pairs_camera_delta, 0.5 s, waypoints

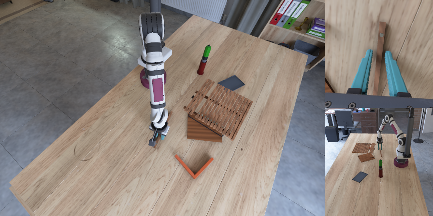R -14 146 730, -1 49 87, -91 -37 20, 24. Camera 725, 0 -50 -87

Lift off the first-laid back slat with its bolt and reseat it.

position x=-1 y=+2 z=+3 rotation rx=-0.1 ry=+0.0 rz=+0.0 grip=-17
